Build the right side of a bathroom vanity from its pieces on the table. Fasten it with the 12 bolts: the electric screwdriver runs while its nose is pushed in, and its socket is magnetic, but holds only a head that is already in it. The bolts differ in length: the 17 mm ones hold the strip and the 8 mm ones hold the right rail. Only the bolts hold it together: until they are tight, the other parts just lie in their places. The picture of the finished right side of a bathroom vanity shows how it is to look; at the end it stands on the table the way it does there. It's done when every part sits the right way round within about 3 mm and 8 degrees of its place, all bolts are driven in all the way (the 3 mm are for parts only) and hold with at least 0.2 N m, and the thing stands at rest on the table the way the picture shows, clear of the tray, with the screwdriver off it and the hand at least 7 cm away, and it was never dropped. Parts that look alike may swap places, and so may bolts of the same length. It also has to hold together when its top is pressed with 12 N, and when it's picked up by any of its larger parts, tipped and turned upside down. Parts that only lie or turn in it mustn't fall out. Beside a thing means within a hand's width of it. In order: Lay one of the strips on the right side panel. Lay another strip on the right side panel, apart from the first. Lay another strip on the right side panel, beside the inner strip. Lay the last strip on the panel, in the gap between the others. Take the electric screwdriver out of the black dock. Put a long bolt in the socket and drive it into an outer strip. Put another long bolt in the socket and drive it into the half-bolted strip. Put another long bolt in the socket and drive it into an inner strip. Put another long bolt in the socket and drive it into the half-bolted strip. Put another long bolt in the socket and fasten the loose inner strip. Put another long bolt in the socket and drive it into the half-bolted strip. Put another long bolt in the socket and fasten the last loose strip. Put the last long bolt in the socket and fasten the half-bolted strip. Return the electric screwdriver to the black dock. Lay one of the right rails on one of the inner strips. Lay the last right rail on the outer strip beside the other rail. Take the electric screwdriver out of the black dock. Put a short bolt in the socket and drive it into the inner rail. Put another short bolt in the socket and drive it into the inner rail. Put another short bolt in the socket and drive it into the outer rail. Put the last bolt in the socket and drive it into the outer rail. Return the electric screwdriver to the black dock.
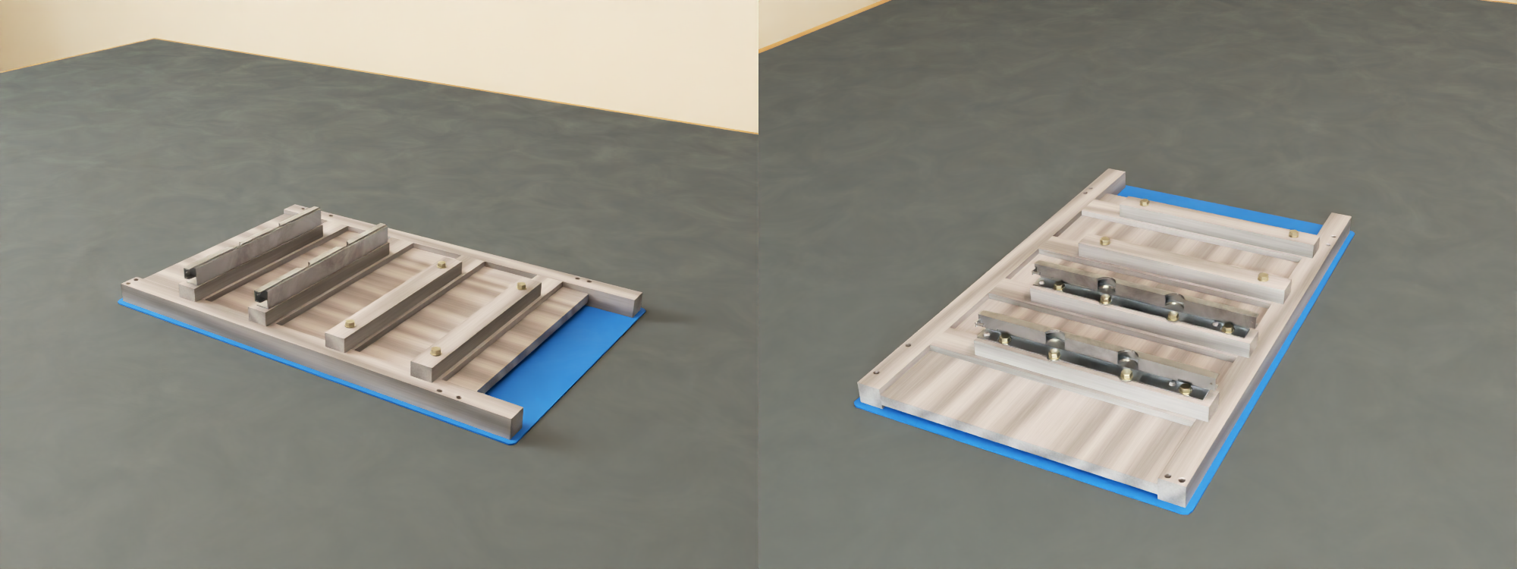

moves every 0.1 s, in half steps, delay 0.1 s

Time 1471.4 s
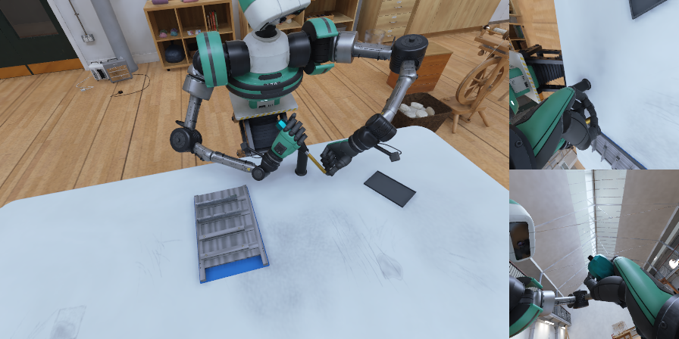C543 R529605423564467569517418446000t536565602i520536571m506535571r491529568l479528567e424636440 L548641393434564461502449414000t518459606i520447607m507455563r490457556l478459551e617573460

L497498497523524484500
Rl499511481 L497498497522524482500
L497498497519520482500
L499498499506510484500
L500498500498502487500
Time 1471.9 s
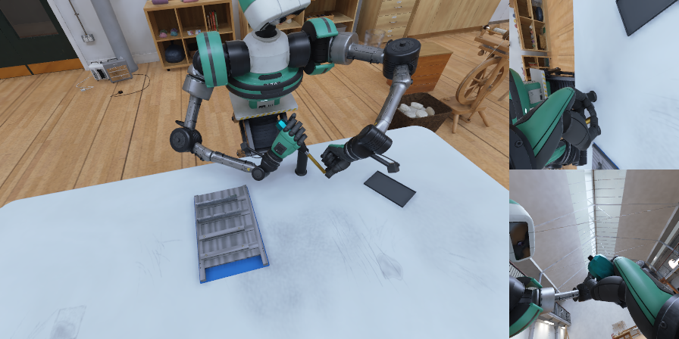C543 R529605423564467569517418446000t536565602i520536571m506535571r491529568l479528567e423636441 L548641393440579488476468408000t518459606i520447607m507455563r490457556l478459551e605571447

L501498501494500492500
L501500501
L501500501499500499500
hold
hold
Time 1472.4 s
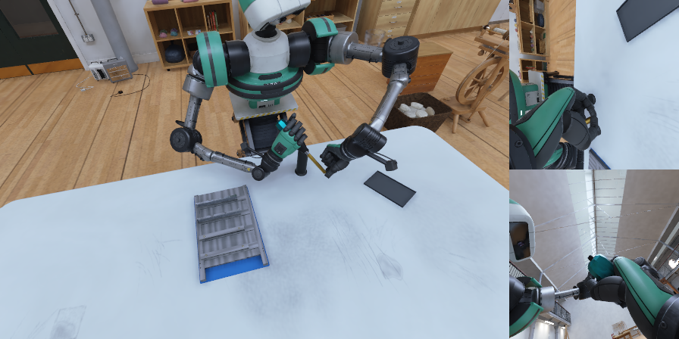C543 R529605423564467569517418446000t536565602i520536571m506535571r491529568l479528567e424636440 L548641393445583487473468409000t518459606i520447607m507455563r490457556l478459551e604569446

L500500500i501506497
hold
hold
hold
hold
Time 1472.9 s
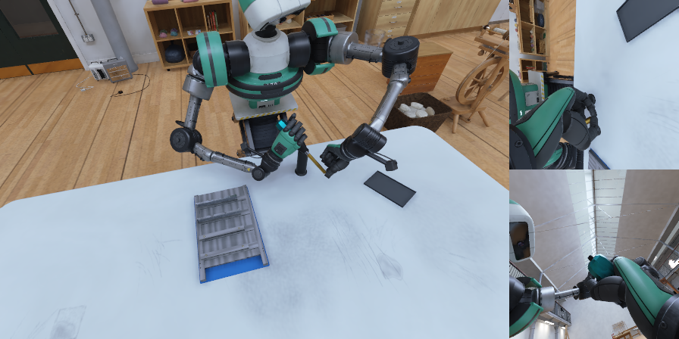C543 R529605423564467569517418446000t536565602i520536571m506535571r491529568l479528567e424636440 L548641393445583487473468409000t518459606i520447608m507455563r490457556l478459551e604569446

hold
hold
hold
L500502500t501497499i500503499
Lt500501500i500499500
hold
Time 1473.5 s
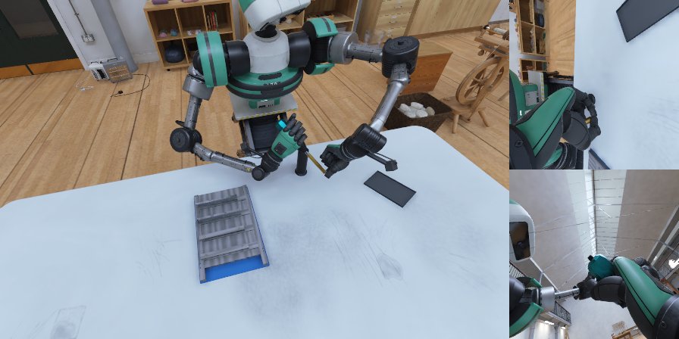C543 R529605423564467569517418445000t536565602i520536571m506535571r491529568l479528567e424636440 L548642393445583487473468409000t518459606i520447608m507455563r490457556l478459551e604569446

Lt500502500i500498500
Lt500503500i500497500
Lt500504500i500496500m500500501r500500501
Li499496500m500501505r500501502l500501504
Lm500500506r500502506l500501503
